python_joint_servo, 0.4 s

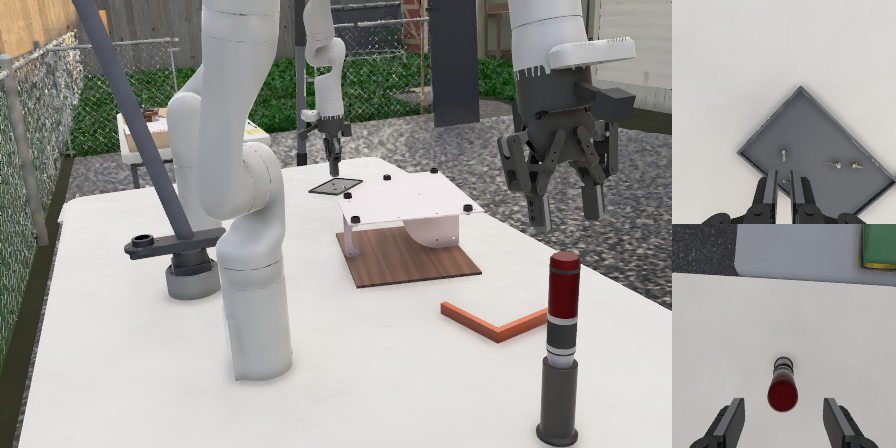R joints -57 12 -20 100 16 61 -56, 351 -638 285, 2 -22 -97, -100 -6 0, 60. L joints 7 43 49 109 -44 48 -109, 452 512 69, 1 -1 -100, 9 100 0, 10. Camera -79 -1207 510, 28 91 -32, 95 -31 -6
right.servo_j([-0.989, 0.211, -0.356, 1.739, 0.279, 1.072, -0.977])
right.gripper.move(0.060)
left.servo_j([0.114, 0.751, 0.851, 1.907, -0.764, 0.843, -1.904])
left.gripper.move(0.010)

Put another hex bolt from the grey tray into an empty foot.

left.servo_j([0.097, 0.764, 0.834, 1.941, -0.799, 0.805, -1.863])
